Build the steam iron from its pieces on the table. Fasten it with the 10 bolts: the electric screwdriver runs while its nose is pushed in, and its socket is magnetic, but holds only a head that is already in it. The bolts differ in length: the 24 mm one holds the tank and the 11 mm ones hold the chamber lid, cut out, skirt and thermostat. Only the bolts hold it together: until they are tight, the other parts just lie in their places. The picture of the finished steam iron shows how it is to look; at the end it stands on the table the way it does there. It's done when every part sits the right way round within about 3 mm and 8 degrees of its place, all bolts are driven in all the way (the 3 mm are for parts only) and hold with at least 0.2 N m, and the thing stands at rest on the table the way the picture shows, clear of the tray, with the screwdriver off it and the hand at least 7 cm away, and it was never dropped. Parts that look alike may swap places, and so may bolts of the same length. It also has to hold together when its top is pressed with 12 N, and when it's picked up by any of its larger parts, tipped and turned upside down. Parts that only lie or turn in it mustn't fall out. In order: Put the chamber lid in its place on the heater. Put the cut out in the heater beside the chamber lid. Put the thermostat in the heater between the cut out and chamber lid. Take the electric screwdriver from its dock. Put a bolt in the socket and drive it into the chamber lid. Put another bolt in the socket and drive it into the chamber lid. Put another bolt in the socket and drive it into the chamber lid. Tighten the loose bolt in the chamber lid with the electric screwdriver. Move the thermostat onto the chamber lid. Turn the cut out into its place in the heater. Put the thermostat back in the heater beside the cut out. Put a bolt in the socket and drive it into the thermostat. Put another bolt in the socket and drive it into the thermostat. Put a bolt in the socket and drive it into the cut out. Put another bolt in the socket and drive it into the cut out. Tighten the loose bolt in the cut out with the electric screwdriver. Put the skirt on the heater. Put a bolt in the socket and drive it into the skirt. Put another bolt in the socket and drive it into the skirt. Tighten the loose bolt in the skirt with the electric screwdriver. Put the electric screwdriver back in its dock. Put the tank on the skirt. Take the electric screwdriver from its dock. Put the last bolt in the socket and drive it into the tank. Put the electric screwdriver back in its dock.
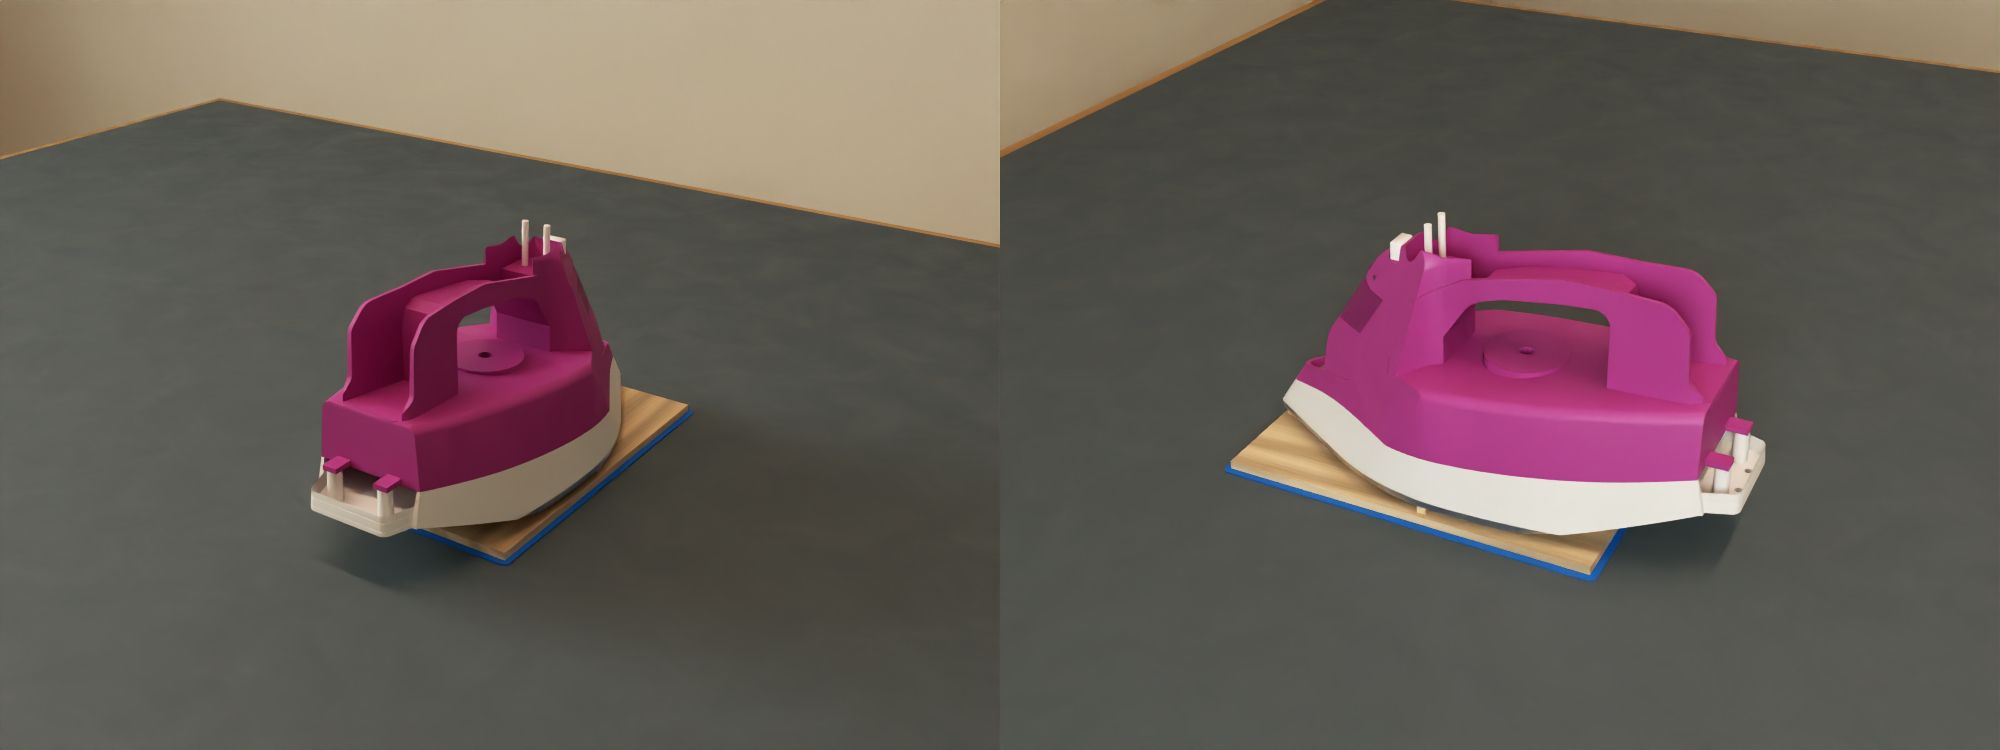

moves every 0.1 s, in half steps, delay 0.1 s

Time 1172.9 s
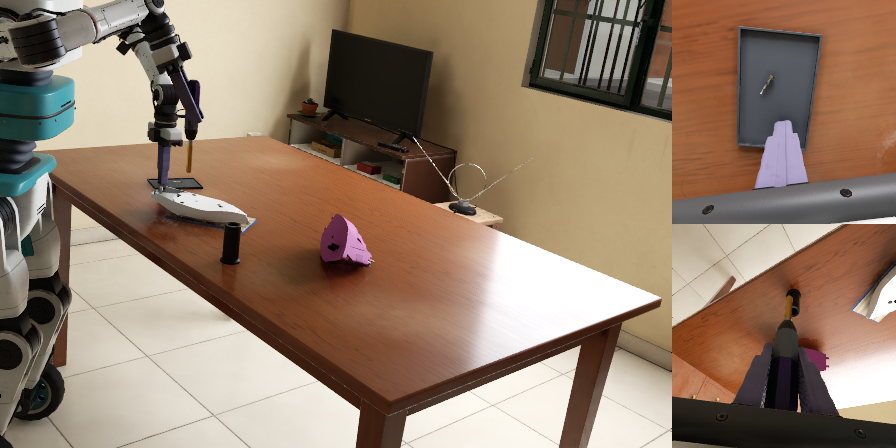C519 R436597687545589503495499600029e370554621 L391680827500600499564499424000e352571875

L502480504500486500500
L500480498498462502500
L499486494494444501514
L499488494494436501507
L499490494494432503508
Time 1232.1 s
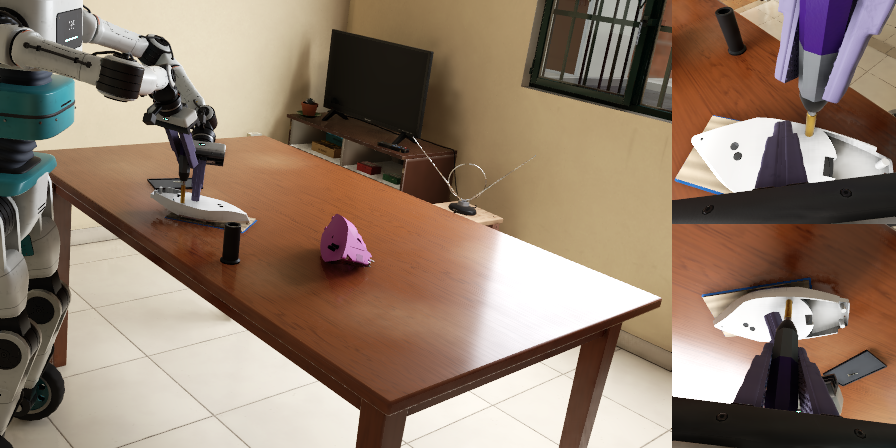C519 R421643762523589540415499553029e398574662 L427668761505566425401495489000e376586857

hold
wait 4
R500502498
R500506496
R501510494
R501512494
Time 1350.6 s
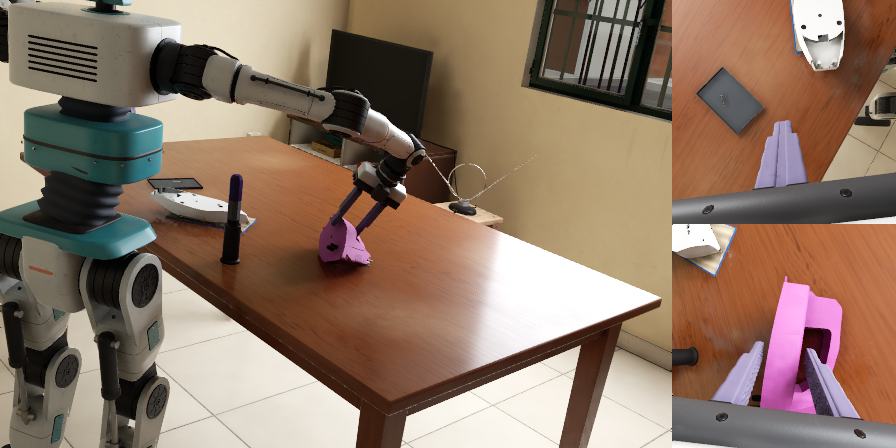C519 R526662719453586520588545514051e516577651 L373636808530595491480498402000e294556770

R500498500500500500478
hold
R500500500
hold
R500502500500500502490
hold
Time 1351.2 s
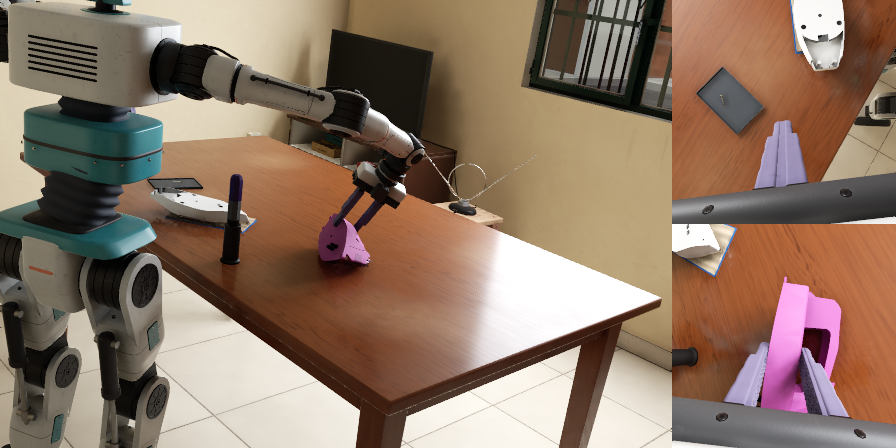C519 R526661719454586520589544514040e516576651 L373636808530595491480498402000e294556770

hold
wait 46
R498496500 L504498496500498500500
R498486500 L511496493500492500514
R498470502 L521490486502484498510
R498454504498504504500 L532486477504478496518
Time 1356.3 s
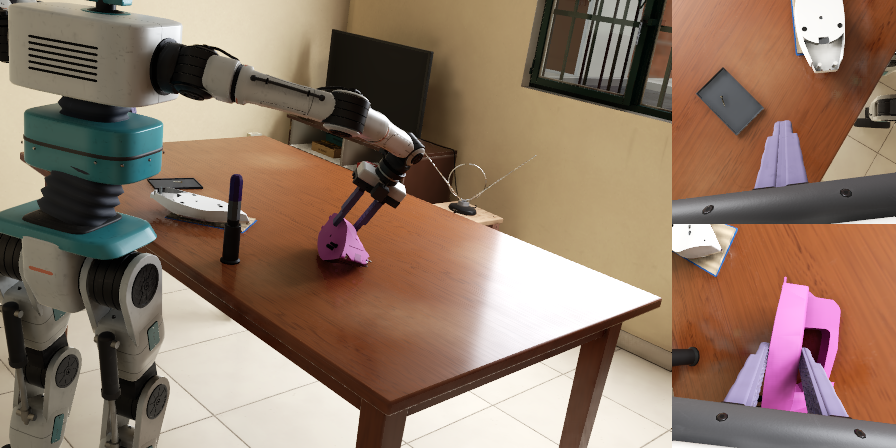C519 R526660719453586520588545514040e516576650 L374636807530595492482497402000e294555770

R489450511491512507500 L543480470504472496500
R478454524487520513500 L553476466504468496514
R462464541478532522500 L557476465505464494500
R449472556471546530500e500502542 L555476465505462490527e516468501
R443478559467550531500 L553476466503464488500
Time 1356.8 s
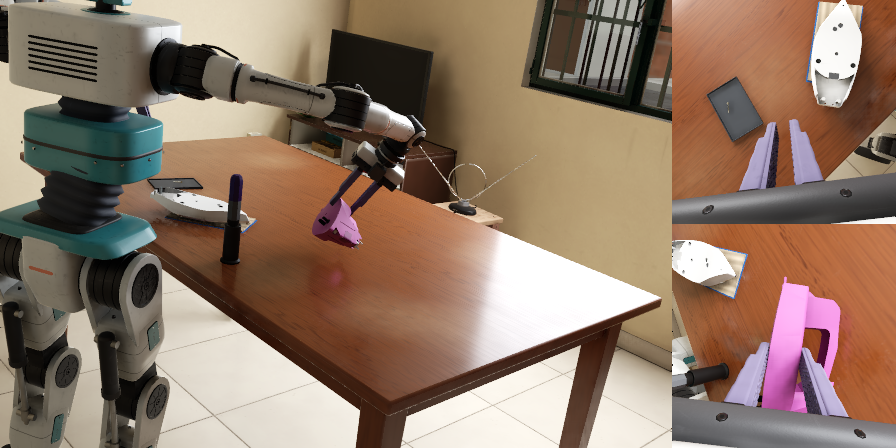C519 R521649725447583519584554495039e516575653 L386630799534594505510502400027e295550769

R445480555465548529500 L551476468503466488508
R445482551463546531500 L553476468503468488500
R445482553463546531500 L553474470503468488508
R443484555461544529500 L551476472503468486500e538474503
R443484553459542529500 L548478474503468484508
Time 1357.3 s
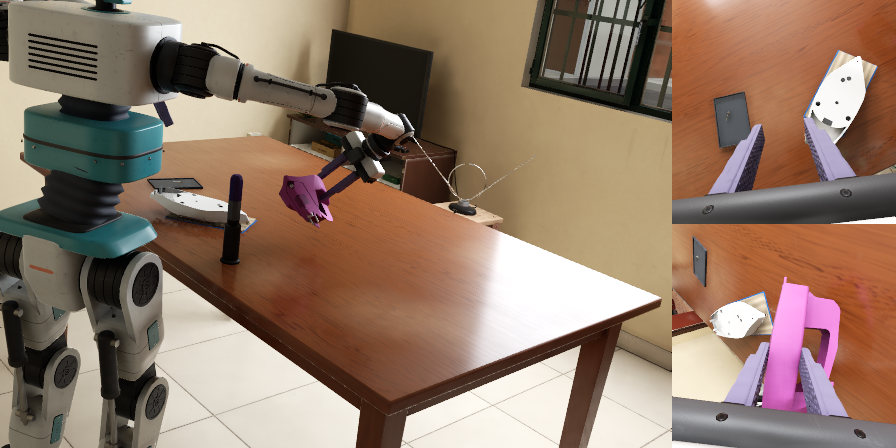C519 R506644740433571520551564443039e515577664 L401624790540589521541503409053e303542770

R445482553459542531500e493504538 L551476472501468484500
R445482551459542531500 L555472471502466482503
R444484549457540528500 L555470471504466478500
R442486547457538530500 L555470471504466478500
R438484547455536530500 L550472474502468478500
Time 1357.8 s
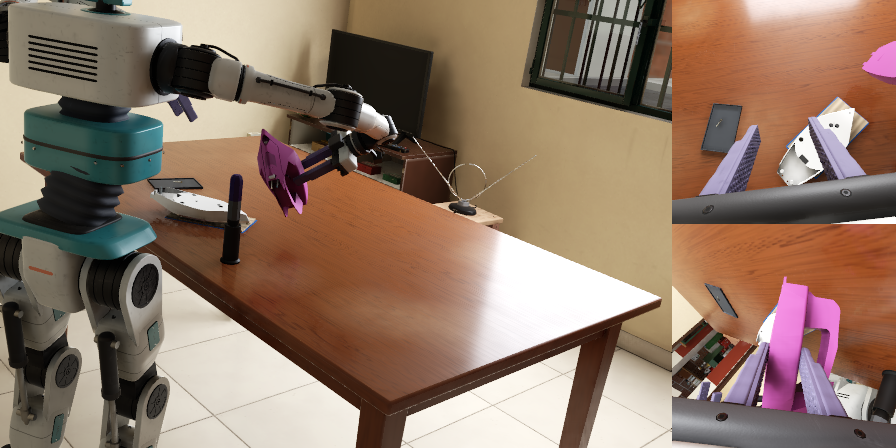C519 R491640755423560523506542409039e513579673 L416617782545582536566497425064e316538772

R434484548453536532500 L548474478502470478500e560494501
R430484548451536532500 L536480483502478482500
R430488546449536534500 L523488488501486488500
R428490548445536535500 L511494493
R425492550443534537500
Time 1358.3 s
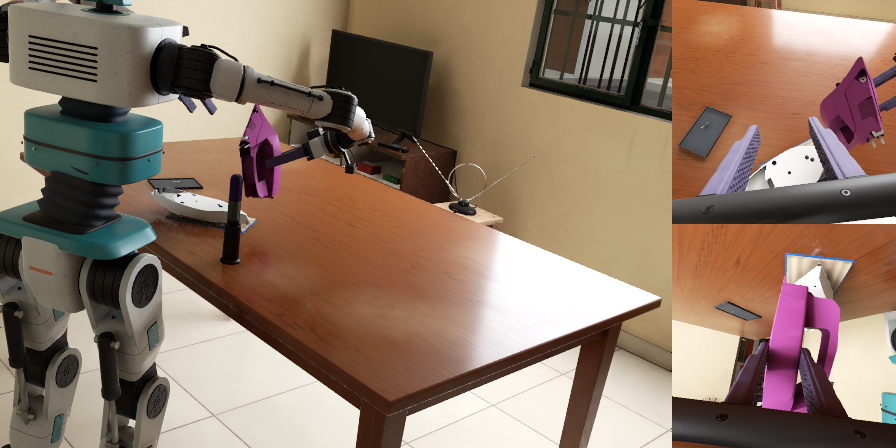C519 R473637768416546527466494406039e511581681 L427611776548573549581485443064e330537772

R426492548445532535500 L500500500500500500500
R430492544447528536500
R436492539451524534500
R443494533455520528500
R456494524466514521500
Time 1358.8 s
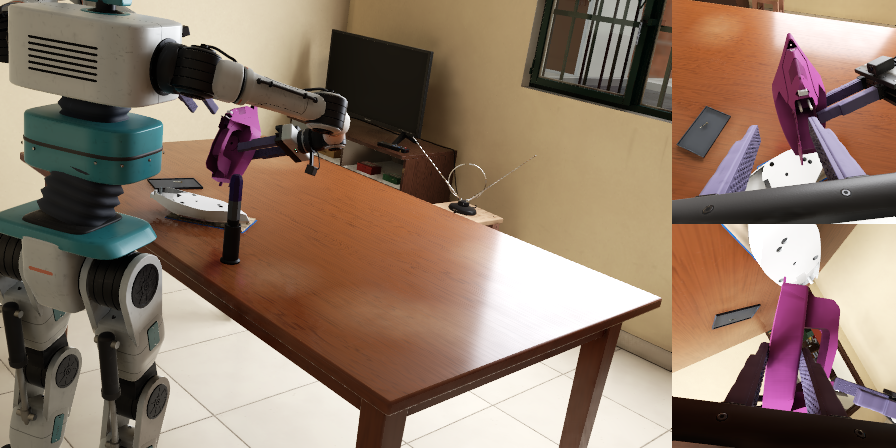C519 R454636781411532532455438436039e506585690 L427611776548573549581485443064e330537772

R473494516479510514500
R487496509491504507500
L500500500
R500498500502500502500
hold
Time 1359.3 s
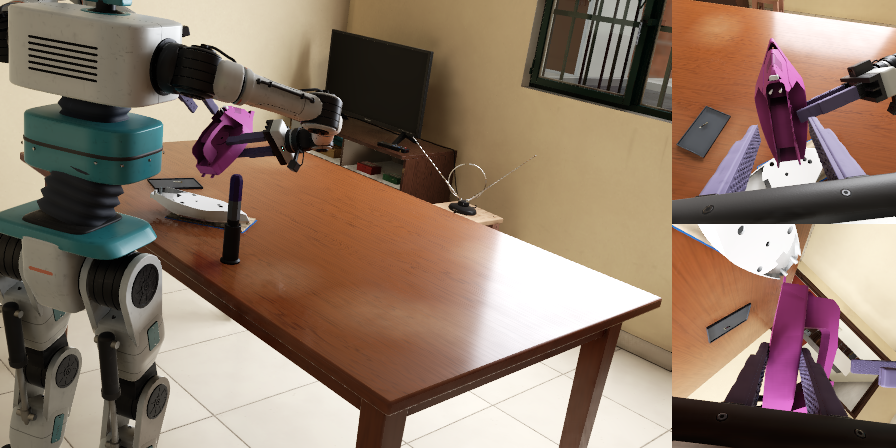C519 R447635785410528533459422452039e504586693 L427611776548573549581485443064e330537772

hold
hold
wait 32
L504506504
L509520511
L516534521500500498500
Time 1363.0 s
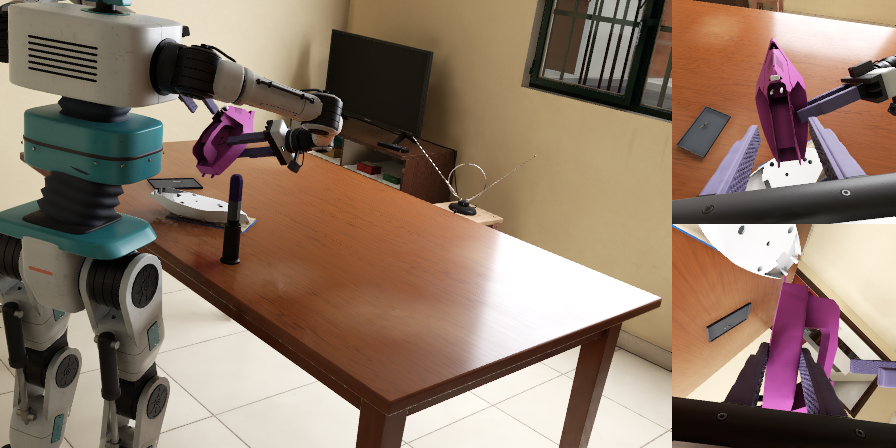C519 R447635785410528533459423452039e504586693 L428611776548573549581485443064e331537772

L523546530502502496500
L523548530502502496500e517532510
L522540526
L518528522
L515522517500500498500
